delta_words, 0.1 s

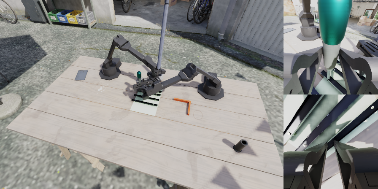R 73 891 927, 0 100 0, -55 0 84, 13. L -43 782 885, -32 26 91, 94 0 34, 29. Camera 1683, -2 73 68, 100 3 0

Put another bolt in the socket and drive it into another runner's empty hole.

R right 0 close 1 L right 0 tipaway 0 close 10
